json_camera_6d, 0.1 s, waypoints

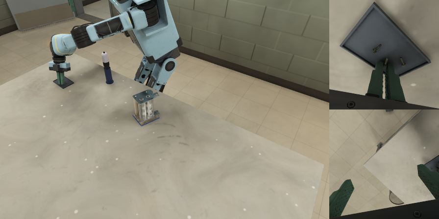R -570 -636 1425, 0 74 67, 42 61 -67, 110. L -630 -167 1416, -6 94 35, 99 10 -11, 6. Base. Camera 853, 0 -74 -67
{"right": {"position": [-0.570, -0.636, 1.425], "rotation": [0.908, -0.283, 0.308, 0.418, 0.613, -0.671], "gripper": 0.110}, "left": {"position": [-0.630, -0.167, 1.416], "rotation": [0.140, -0.339, 0.930, 0.989, 0.102, -0.111], "gripper": 0.006}, "base": [0.000, 0.000, 0.000]}

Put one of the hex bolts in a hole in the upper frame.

{"right": {"position": [-0.570, -0.637, 1.425], "rotation": [0.908, -0.283, 0.308, 0.419, 0.613, -0.670], "gripper": 0.110}, "left": {"position": [-0.630, -0.172, 1.412], "rotation": [0.139, -0.343, 0.929, 0.989, 0.102, -0.110], "gripper": 0.000}, "base": [0.000, 0.000, -0.001]}
